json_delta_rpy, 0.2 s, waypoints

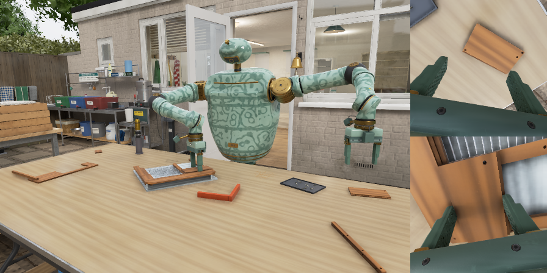R 465 -27 805, 3 4 -100, -55 -84 -5, 68. L 332 610 886, 0 0 -100, -50 86 0, 86. Base. Camera 1480 674 1182, -83 -53 -19, -54 84 -2

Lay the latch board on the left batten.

{"right": {"position": {"x": 0.0, "y": -0.3, "z": -1.3}, "rotation": {"roll": 0.3, "pitch": -0.3, "yaw": 0.0}, "grip": 0.75}, "left": {"position": {"x": 0.2, "y": 0.0, "z": 0.0}}}
